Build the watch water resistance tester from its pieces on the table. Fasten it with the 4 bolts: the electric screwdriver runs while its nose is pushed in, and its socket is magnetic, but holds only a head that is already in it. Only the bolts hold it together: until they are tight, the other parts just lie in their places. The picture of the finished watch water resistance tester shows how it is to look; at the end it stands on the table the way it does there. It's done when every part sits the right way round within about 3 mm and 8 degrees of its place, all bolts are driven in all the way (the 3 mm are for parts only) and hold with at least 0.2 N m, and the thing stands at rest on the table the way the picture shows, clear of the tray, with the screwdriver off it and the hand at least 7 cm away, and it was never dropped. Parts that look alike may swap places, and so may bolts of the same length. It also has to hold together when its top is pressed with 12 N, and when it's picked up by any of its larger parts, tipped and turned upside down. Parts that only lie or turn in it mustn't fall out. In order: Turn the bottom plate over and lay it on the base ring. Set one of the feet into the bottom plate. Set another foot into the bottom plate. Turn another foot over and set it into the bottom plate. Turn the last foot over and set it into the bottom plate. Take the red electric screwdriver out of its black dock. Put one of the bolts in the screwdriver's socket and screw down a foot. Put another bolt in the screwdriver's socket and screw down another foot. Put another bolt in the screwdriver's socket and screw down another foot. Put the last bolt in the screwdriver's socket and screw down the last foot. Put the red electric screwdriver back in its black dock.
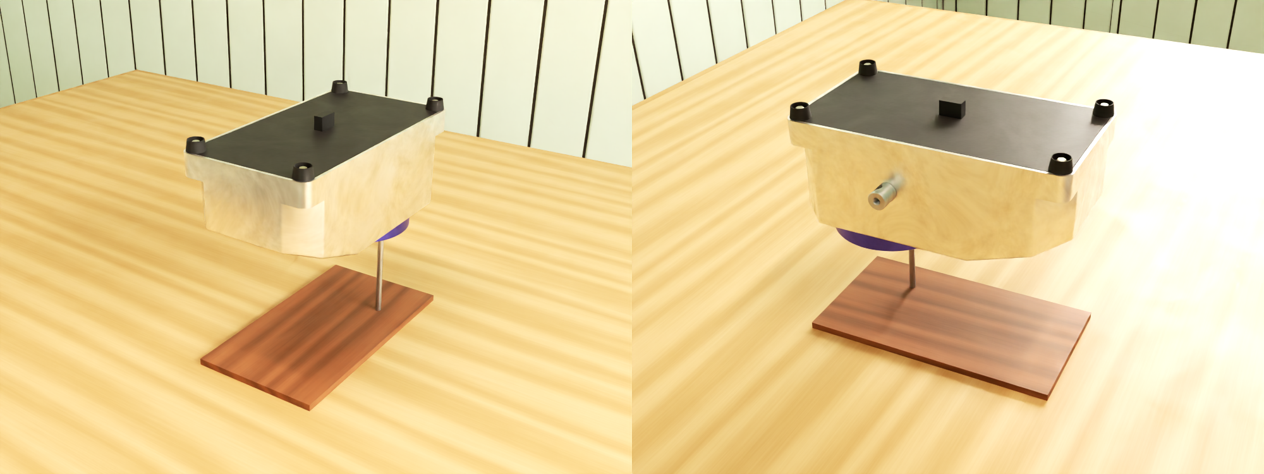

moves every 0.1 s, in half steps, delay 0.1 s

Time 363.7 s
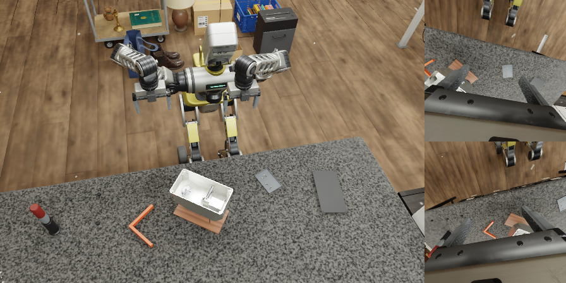C552 R449737475501600500598499521110e414714530 L534736478500600500598500521110e576715526

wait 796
R500494500 L500494500
R500484500e500484500 L500484500e500484500
R500470500e498468501 L500470500e503468500
R500458500e497456500 L500458500e503454500
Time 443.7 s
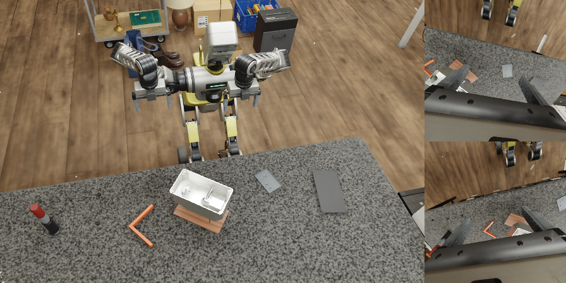C552 R449733475501600500598499521110e414710530 L534732478500600500598500520110e576711527

R500450500e497448500 L500450500e502448499
R500442500e498440501 L500442500e502440499
R500436500e497432500 L500436500e503432498
R500432500e494424499 L500430500e508424497
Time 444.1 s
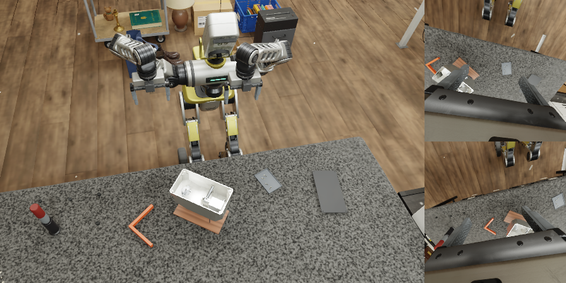C552 R449721475501600500598499521110e415699530 L535720478500600500598501521110e575700527

R500432500e489418498 L499430498e513416493
R500434500e483416497 L499432498e519416489
R502438499e476416497 L499438498e524416483
R502448499e472420495 L496446498e528420477
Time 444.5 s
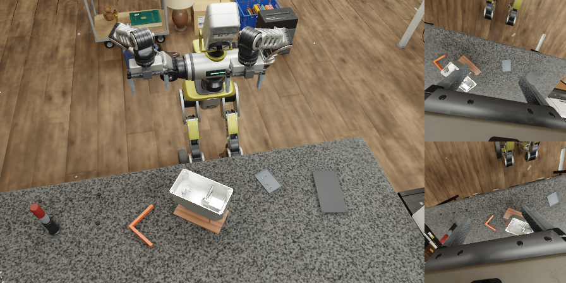C552 R449707475501600499598499521110e418687530 L535706479498600498598502520110e572688530

R500458500e468426496 L498456497e531428475
R499470498e467438494 L498466497e533440474
R500484497e469454495 L499480496e531456475
R502496499e475470496 Le525470480
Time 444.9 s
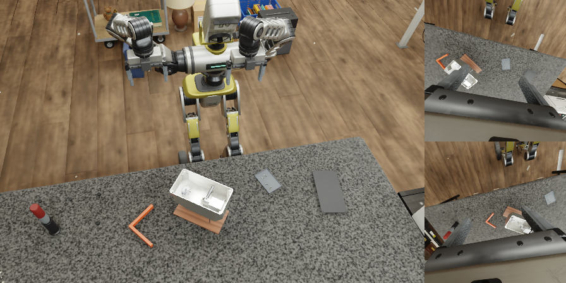C552 R449700475501600500598499521110e416679530 L535699478499600499598501520110e574680528

hold
hold
hold
hold
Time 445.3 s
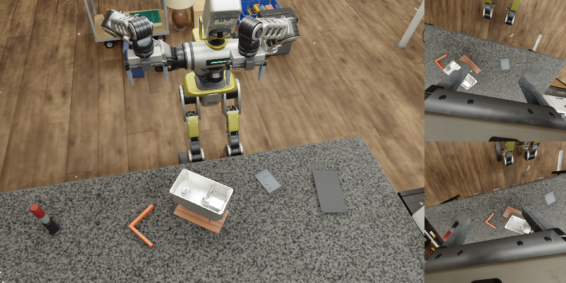C552 R449700475501600500598499521110e414677530 L535699478500600500598500521110e576678527

R500498500
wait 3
R498500501 L497500500 B500500495
R492500506500502500500 L492500499500502500500 B500500486
R479500512500506500500 L479500495500506500500 B500500474
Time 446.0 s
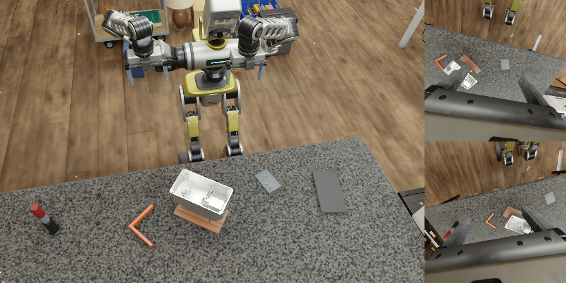C552 R448700476500600500598500520110e413677532 L533699478500600500598500519110e574678525

R468500518500508500500 L469500495500508500500 B500500463
R465498523500510500500 L464500494500510500500e466496497 B500500453
R469498525500510500500e484504529 L465500496500510500500 B500500444
R473500524500510500500e492500533 L469498498500510500500 B500500436
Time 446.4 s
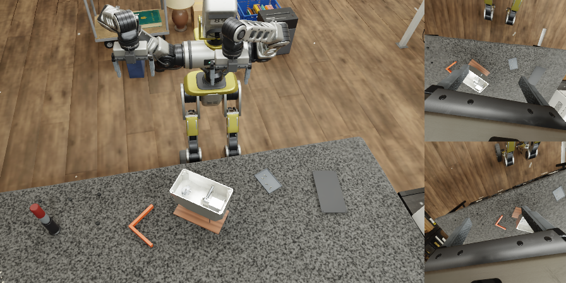C552 R431700489500600500600500502110e404679550 L515699475500600500600500501110e560678517

R477500524500508500500 L473500500500508500500e469500505 B500500430
R482498520500506500500e499500526 L477500502500506500500 B500500425
R486498518500506500500 L481500504498506501500 B500500422
R493498515e504498516 L487500502 B500500420
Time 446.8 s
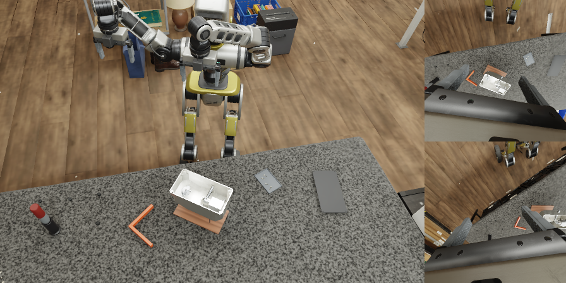C552 R410700512501600499597499475110e401679579 L488699477500600501597500474110e540678509

R497500510 L493498500500502500500 B500500421
B500500423
R500500497 L503500500 B500500426
R501500492 L508500497500498500500 B500500431
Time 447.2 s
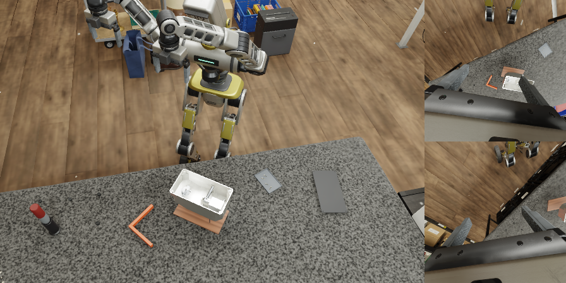C552 R398700539500600499588499452110e406679605 L464699485500600500587500451110e523679504

R505500487500498500500 L511500495498496501500 B500500438
R506500481500494500500e492500481 L516500491498494501500 B500500446
R506498474500492500500 L521500488500494500500 B500500454
R505500469500492500500e489498474 L523500484500492500500 B500500464
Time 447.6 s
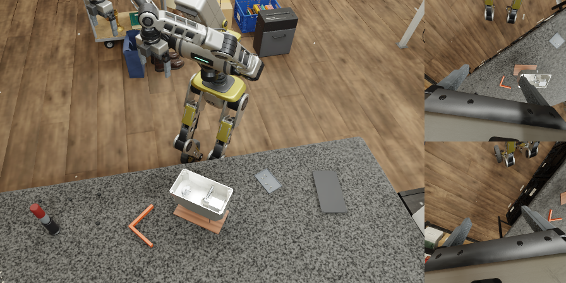C552 R394700556500600499579499439110e411679618 L451699493500600500579500439110e514678500

R507500465500492500500 L524500483500492500500e524500478 B500500476
R508500463500492500500e492494469 L528498480500490500500 B500500487
R508498460500490500500 L529500479502490499500 B504500496
R506500464500492500500 L526500481500492500500 B514500500
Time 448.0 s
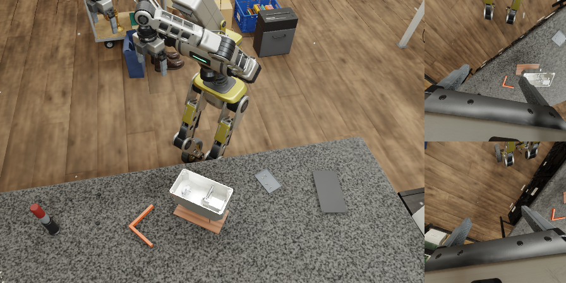C552 R394700556501600499579499439110e411677616 L451699493500600500579500439110e516677495

R503502470500494500500 L517502486500494500500 B529500501
R499502481 L507502490 B543500500
R497502490e494502495 L500502493502498499500 B553500500
Le498506494 B558500500
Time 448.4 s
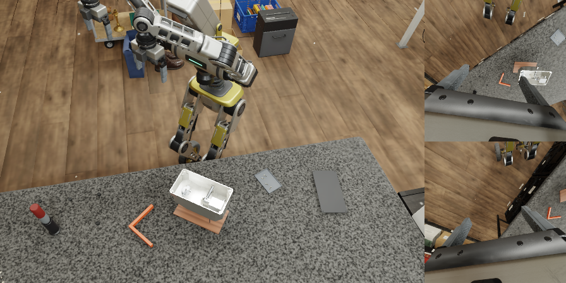C552 R387700540500600499582499442110e401676600 L447699479500600500582500442110e509677480

B559500500
B555500500
B547500500
B535500500
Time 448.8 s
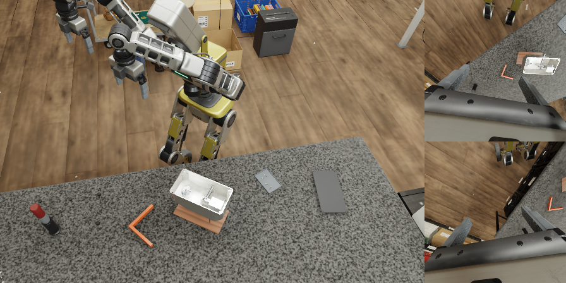C552 R372700519501600499582499442110e387677580 L433699458500600500582500443110e495678460

B521500500
B507500501
R503498500500498500500 L507498503 B499500508
R505498489500496500500 L515498497500496500500 B498500519
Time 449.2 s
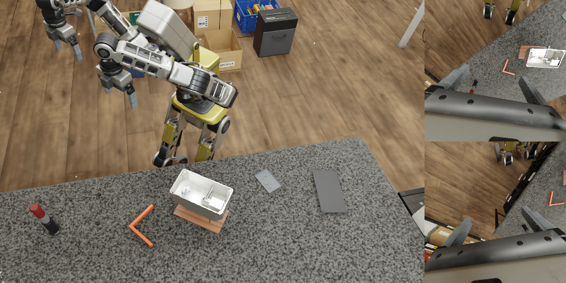C552 R368700512501600499582499443110e384677575 L428699452500600500582500443110e493678455

R509500471501492502500 L522500486500492500500 B500500531
R511502460501490502500 L526502479500490500500 B501500541
R512500462500490500500 L530500483500492500500 B500500550
R514498468497492500500 L531498488500492500500 B500500559
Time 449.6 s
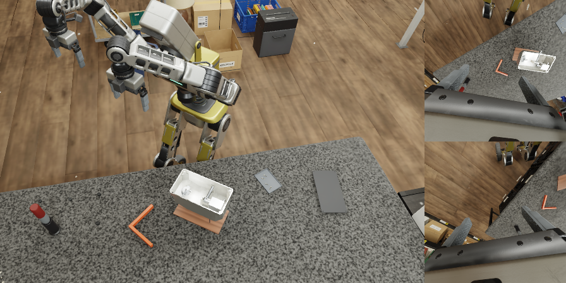C552 R373700496500600500590500456110e382675558 L442699445500600500590500456110e508678455

R515500470498492501500 L529498492500492500500 B500500566
R516502471500492500500 L526500491500492500500 B501500572
R513500476500494500500 L523500494500494500500 B501500576
R511498485500496500500 L518498497500494500500 B500500579
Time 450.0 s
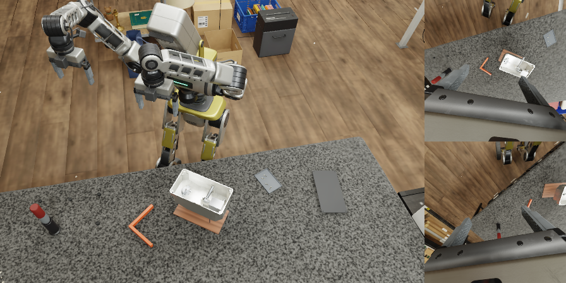C552 R386700472500600500597500478110e381674538 L465699439500600500597500477110e525678459

R510500490500496500500 L513500501 B500500580
R507500495 L508500501500498500500 B500500579
B500500577
R497500502 L496500501 B500500573
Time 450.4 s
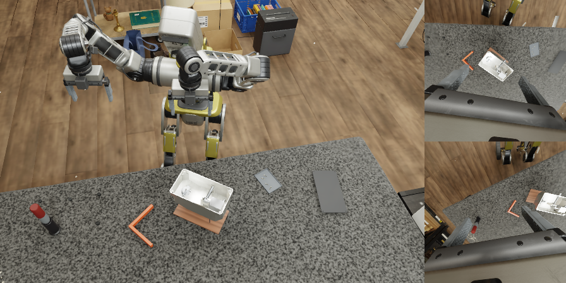C552 R409700447500600500600500507110e388673507 L495699438500600500600500507110e549678476

R492500506500502500500 L490500500500502500500 B500500568
R484500509500504500500 L484500499500504500500 B500500560
R479500512500506500500 L479500495500506500500 B500500552
R476500515499508498500 L477498495500508500500 B500500543
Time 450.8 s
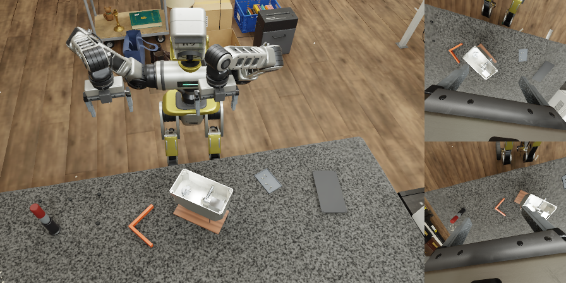C552 R426700436500600500597500524110e393674491 L512699442500600500597500524110e557678488

R472500515500508500500 L474500491500508500500 B500500533
R467500516500508500500 L471500491500508500500 B500500522
R466500517500510500500 L467500489500510500500e467496492 B500500511
R464500518500510500500 L466500490499510498500
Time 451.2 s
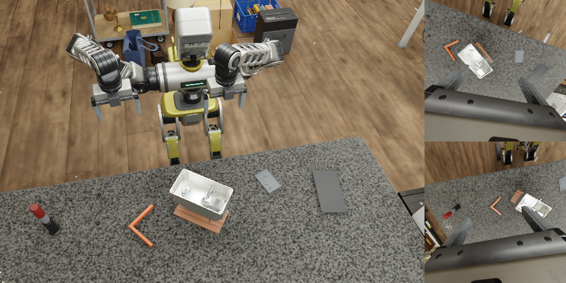C552 R429700434501600500596500527110e392675488 L515699443499600500596500527110e555678491

R468500518500508500500 L470500492499508498500
R479500512500506500500 L481500494500506500500
R492500506 L492500496
R498500501
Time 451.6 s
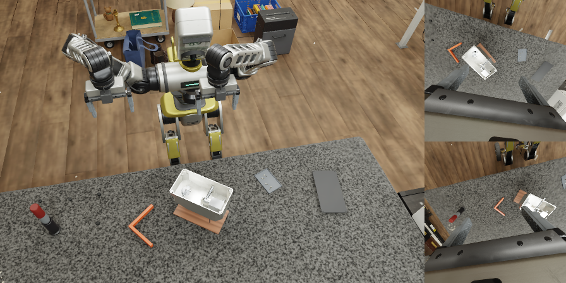C552 R424700437501600500598499522110e388677491 L509699441500600500598500521110e550678490

hold
hold
hold
R500500500
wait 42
L509510499
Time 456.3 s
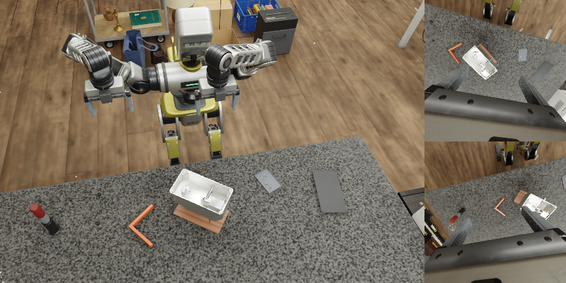C552 R424700437501600500598500522110e388677491 L509699441500600500598500522110e550678490

L524526500e529496513
L546546499501502494500
L563562499499504488500
L572572498500506483494
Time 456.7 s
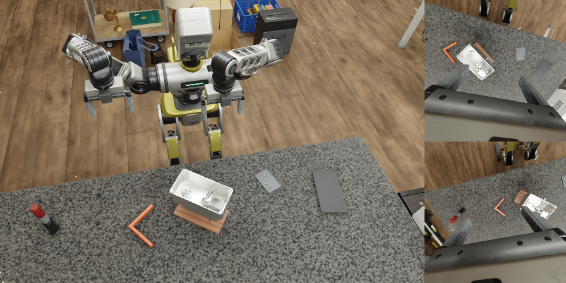C552 R424700437501600500598499522110e388677491 L518708441504600500598496520110e560679492

L578574498499508478500e554514510
L578572498500510476493
L578572498500508476500
L579572497500508476492
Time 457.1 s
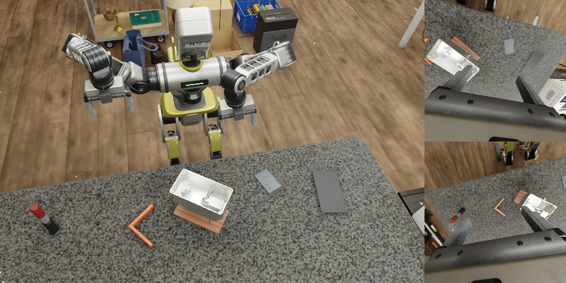C552 R424700437501600500598499522110e388677491 L535724440521598499597479514097e571682494

L579572497500508476500e539516509
L579570497500508476492
L579570497500508476500
L579572497500510476493
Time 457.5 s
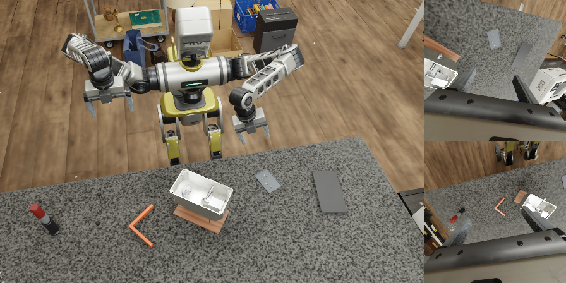C552 R424700437501600500598499522110e388677491 L552739440538592497592462508081e579687495

L578572498500508476500e529522506
L575572498500508476492
L575570498500508476500
L576570500499508478493
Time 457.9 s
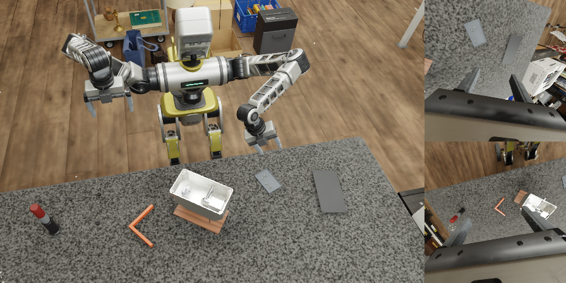C552 R424700437501600500598499522110e388677491 L568755439554584493584446503066e585692496

L578572498499510478500
L576572497500510476497e530548493
L574572496500508476500e533562491
L575572498500508476500e535568494
